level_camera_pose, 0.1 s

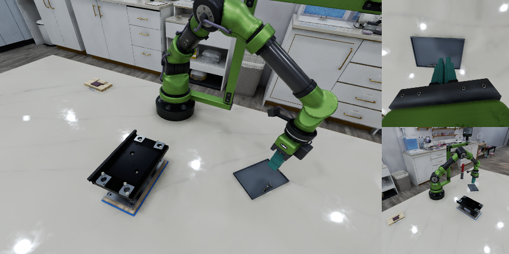R 278 439 342, -9 100 1, 79 7 61, 6. Camera 500, 4 67 74, 100 -6 0
R570610335491600501579507561006

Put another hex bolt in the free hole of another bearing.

R562605335477597502572515567000
